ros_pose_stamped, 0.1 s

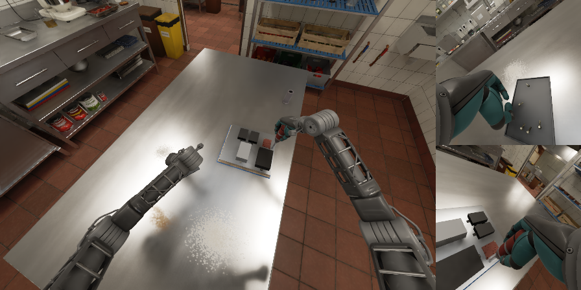R 632 -296 912, -3 1 -100, 98 20 -3, 27, tips 15 24 124, 23 65 125, 6 66 125, -10 43 55. L 526 197 794, 1 2 -100, -39 -92 -2, 1, tips 17 -35 106, 18 -59 108, 6 -43 74, -10 -40 66. Base. Head 0 58. Camera 228 0 1476, 52 0 -85, 0 -100 0
right_pose: {position: {x: 0.6317, y: -0.2955, z: 0.9124}, orientation: {x: -0.633, y: -0.774, z: 0.005, w: 0.017}}
right_gripper: {position: 0.0270}
right_thumb: {thumb_x: 0.0148, thumb_y: 0.0236, thumb_z: 0.1242}
right_index: {index_x: 0.0231, index_y: 0.0653, index_z: 0.1252}
right_middle: {middle_x: 0.0059, middle_y: 0.0660, middle_z: 0.1253}
right_ring: {ring_x: -0.0101, ring_y: 0.0429, ring_z: 0.0553}
left_pose: {position: {x: 0.5262, y: 0.1971, z: 0.7938}, orientation: {x: -0.980, y: 0.196, z: -0.003, w: 0.009}}
left_gripper: {position: 0.0009}
left_thumb: {thumb_x: 0.0173, thumb_y: -0.0351, thumb_z: 0.1062}
left_index: {index_x: 0.0182, index_y: -0.0590, index_z: 0.1080}
left_middle: {middle_x: 0.0063, middle_y: -0.0431, middle_z: 0.0738}
left_ring: {ring_x: -0.0098, ring_y: -0.0405, ring_z: 0.0661}
base: {forward: 0.0000, left: 0.0000, turn_left: 0.000}
head: {pan: 0.001, tilt: 1.019}

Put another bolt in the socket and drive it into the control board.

right_pose: {position: {x: 0.6317, y: -0.2974, z: 0.9248}, orientation: {x: -0.633, y: -0.774, z: 0.004, w: 0.016}}
right_gripper: {position: 0.0116}
right_thumb: {thumb_x: 0.0169, thumb_y: 0.0546, thumb_z: 0.1135}
right_index: {index_x: 0.0211, index_y: 0.0504, index_z: 0.1202}
right_middle: {middle_x: 0.0057, middle_y: 0.0511, middle_z: 0.1186}
right_ring: {ring_x: -0.0101, ring_y: 0.0426, ring_z: 0.0556}
left_pose: {position: {x: 0.5265, y: 0.1968, z: 0.7939}, orientation: {x: -0.980, y: 0.196, z: -0.003, w: 0.009}}
left_thumb: {thumb_x: 0.0171, thumb_y: -0.0346, thumb_z: 0.1070}
left_index: {index_x: 0.0182, index_y: -0.0589, index_z: 0.1081}
left_middle: {middle_x: 0.0063, middle_y: -0.0432, middle_z: 0.0740}
left_ring: {ring_x: -0.0098, ring_y: -0.0404, ring_z: 0.0662}
